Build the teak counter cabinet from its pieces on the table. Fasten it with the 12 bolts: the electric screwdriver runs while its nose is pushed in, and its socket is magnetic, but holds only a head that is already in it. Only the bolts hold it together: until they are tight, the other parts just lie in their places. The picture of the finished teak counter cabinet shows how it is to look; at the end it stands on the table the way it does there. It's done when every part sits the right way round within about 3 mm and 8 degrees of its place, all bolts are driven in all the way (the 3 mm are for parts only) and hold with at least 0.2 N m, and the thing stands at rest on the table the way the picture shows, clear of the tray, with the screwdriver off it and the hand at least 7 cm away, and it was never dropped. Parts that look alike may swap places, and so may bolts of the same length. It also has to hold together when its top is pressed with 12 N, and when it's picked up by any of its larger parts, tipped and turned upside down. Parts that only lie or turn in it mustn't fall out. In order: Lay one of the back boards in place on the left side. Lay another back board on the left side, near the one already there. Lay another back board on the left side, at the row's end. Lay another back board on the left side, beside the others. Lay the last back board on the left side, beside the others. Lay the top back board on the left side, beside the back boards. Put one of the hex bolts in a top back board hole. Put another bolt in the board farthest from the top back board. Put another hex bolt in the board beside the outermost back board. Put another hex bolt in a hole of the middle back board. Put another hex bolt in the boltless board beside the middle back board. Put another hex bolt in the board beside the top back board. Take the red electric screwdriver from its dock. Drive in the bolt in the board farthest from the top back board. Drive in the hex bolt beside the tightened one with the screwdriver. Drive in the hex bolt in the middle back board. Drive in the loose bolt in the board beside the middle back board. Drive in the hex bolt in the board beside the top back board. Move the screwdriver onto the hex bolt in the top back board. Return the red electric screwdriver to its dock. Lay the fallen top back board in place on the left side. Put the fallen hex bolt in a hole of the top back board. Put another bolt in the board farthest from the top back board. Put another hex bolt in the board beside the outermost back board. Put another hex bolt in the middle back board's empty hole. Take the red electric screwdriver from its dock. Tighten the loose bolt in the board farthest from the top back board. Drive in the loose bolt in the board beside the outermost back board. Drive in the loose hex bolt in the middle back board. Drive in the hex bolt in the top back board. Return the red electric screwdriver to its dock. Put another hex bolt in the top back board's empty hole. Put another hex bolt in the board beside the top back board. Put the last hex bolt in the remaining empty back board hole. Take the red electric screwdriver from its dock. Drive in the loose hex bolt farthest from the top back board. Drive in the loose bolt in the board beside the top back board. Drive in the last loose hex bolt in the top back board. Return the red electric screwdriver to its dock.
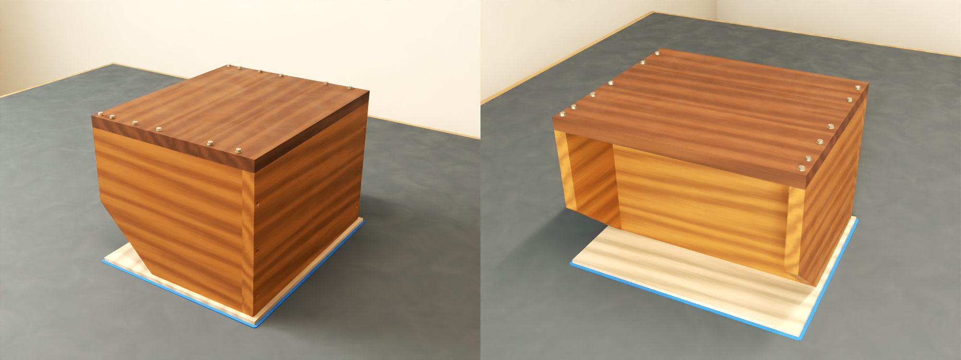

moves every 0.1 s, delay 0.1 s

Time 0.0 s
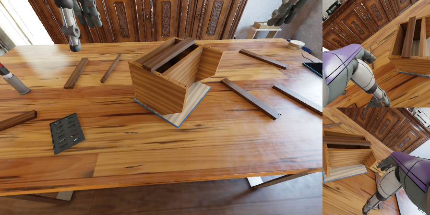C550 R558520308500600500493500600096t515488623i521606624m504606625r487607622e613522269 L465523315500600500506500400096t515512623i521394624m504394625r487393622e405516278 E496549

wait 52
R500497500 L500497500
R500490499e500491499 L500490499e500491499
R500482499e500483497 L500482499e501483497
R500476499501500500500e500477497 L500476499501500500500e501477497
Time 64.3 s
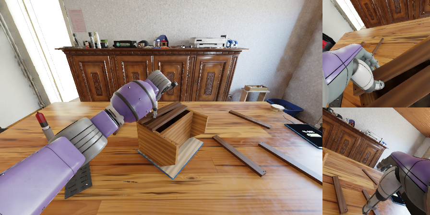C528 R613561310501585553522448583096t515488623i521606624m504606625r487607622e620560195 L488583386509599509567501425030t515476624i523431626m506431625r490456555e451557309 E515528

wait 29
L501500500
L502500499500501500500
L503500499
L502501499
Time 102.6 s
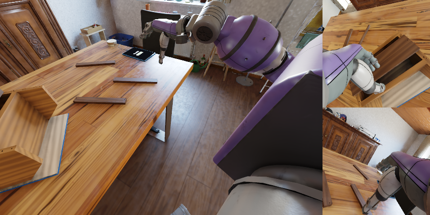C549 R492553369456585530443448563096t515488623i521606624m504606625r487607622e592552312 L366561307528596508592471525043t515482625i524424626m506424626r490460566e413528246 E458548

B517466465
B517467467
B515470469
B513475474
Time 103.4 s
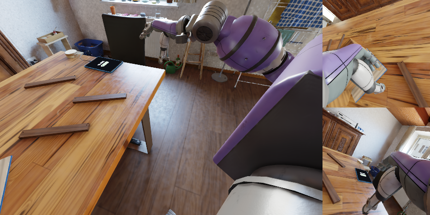C549 R492553369456585529443448563096t515488623i521606624m504606625r487607622e591552312 L366561306528596508592471525043t515482625i524424626m506424626r490460566e412528246 E458548

hold
hold
hold
hold
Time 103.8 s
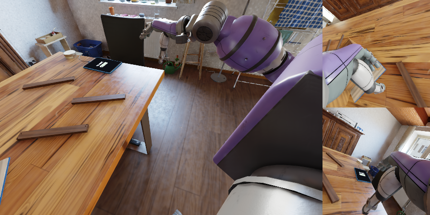C549 R492553369456585530443448563096t515488623i521606624m504606625r487607622e592552312 L366561307528596508592471525043t515482625i524424626m506424626r490460566e413528246 E458548

hold
hold
hold
hold
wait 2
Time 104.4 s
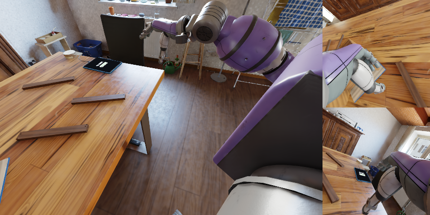C549 R492553369456585530443448563096t515488623i521606624m504606625r487607622e592552312 L366561306528596508592471525043t515482625i524424626m506424626r490460566e413528246 E458548

E502499
E517498
E546495
E580492
E610489
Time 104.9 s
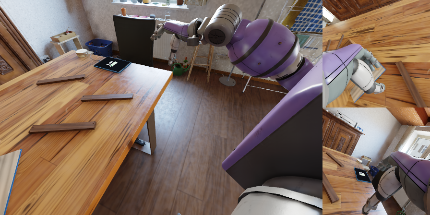C548 R507553369460585534450448569096t515488623i521606624m504606625r487607622e600552301 L375561321529596505595471514043t515482625i524424626m506424626r490460566e415528255 E464547

E628488
E632487
E620488
E594491
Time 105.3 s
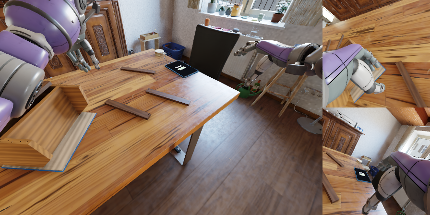C545 R579554345483585550493448585096t515488623i521606624m504606625r487607622e623553239 L440563372527596489588471464043t515482625i524424626m506424626r490460566e441530295 E495544

E558494
hold
hold
hold
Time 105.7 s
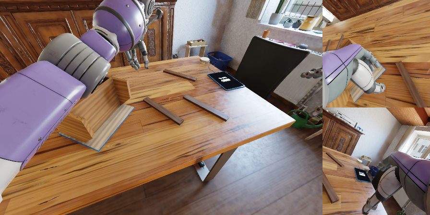C543 R606555321497585553515448584096t515488623i521606624m504606625r487607622e622554207 L479563382524596483576471442043t515482625i524424626m506424626r490460566e460530308 E510543

hold
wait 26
L502501501501503500500t500505500i500495500m500494500
L505502503501507500500t500509500i500491500m500491500
L510503505502512500500
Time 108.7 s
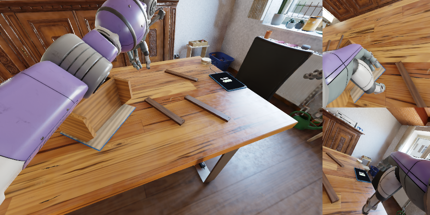C543 R607555320497585553516448584096t515488623i521606624m504606625r487607622e622554206 L481563383523596483575471440045t515483625i524423626m506423626r490460566e460531309 E511543

L515504507504518500500
L518507508504522500500
L520509508505524500500
L522511507505525500500
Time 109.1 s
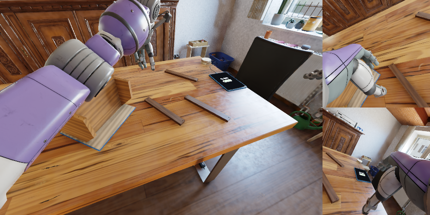C543 R607555320497585553516448584096t515488623i521606624m504606625r487607622e622554206 L486565385518597482557474422061t515491625i524415626m506416626r490460566e461533308 E511543

L522512505504525500500
L521513503504524500500
L520515502504525500500
L519518500504525500500
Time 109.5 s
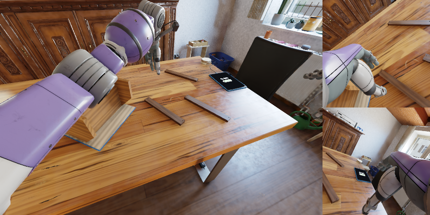C543 R607555320497585553516448584096t515488623i521606624m504606625r487607622e622554206 L496570388511598483524480405061t515491625i524415626m506416626r490460566e462538308 E511543

L518519499504523500500
L517523497504523500500
L516527495504525500500
L513530494503524499500
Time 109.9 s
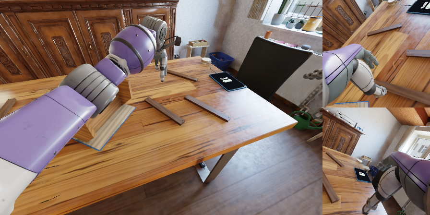C543 R607555320497585553516448584096t515488623i521606624m504606625r487607622e622554206 L504579387504599486487486402061t515491625i524415626m506415626r490460566e461545307 E511543

L510532492503523499500
L506537491504523499500
L502542491505522499500e484526493
L496543491505519499500
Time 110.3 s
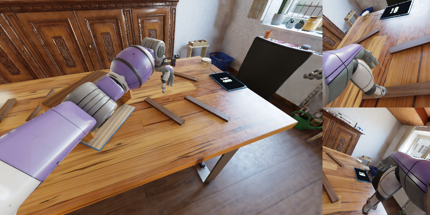C543 R607555320497585553516448584096t515488623i521606624m504606625r487607622e622554206 L508596384500600492449493414061t515491625i524415626m506415626r490460566e455558305 E511543

L490541491505516499500
L489532493504511498500
L490524495503507499500
L494513498502504500500
